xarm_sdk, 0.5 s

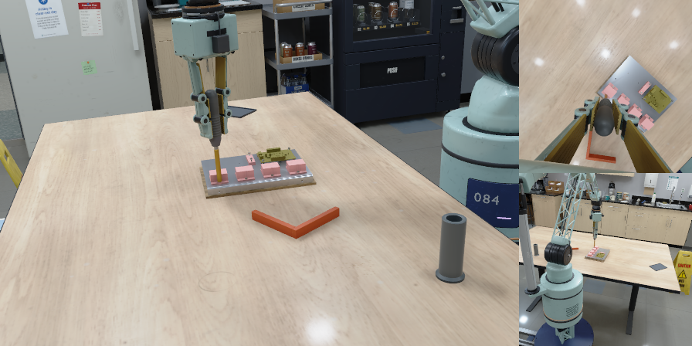R 426 -589 169, 1 -1 -100, -93 37 -1, 31. Base. Camera 1488 57 550, -83 -42 -38, -43 90 -6
arm.set_servo_cartesian([426.4, -588.9, 169.5, -179.6, -0.2, -111.6])
arm.set_gripper_position(149)
base.move(0.0, 0.0, 0.0)

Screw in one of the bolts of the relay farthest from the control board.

arm.set_servo_cartesian([426.4, -589.0, 163.1, -179.8, -0.2, -111.6])
arm.set_gripper_position(2)
base.move(0.1, 0.0, 0.0)
